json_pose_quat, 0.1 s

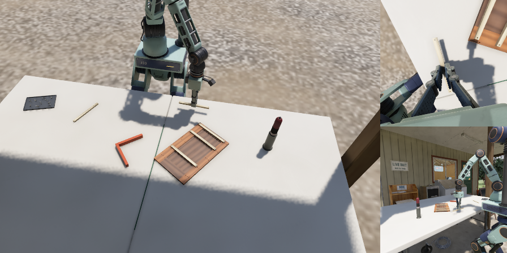R 303 264 56, 0 0 -100, 100 -6 0, 10. Base. Camera 1333 349 1035, -66 -6 -75, -15 99 5
{"arm": {"position": [0.303, 0.264, 0.056], "rotation": [0.001, -0.728, -0.686, 0.000], "gripper": 0.010}, "base": [0.000, 0.000, 0.000]}

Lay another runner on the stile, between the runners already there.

{"arm": {"position": [0.342, 0.269, 0.060], "rotation": [0.001, -0.754, -0.657, 0.000], "gripper": 0.000}}
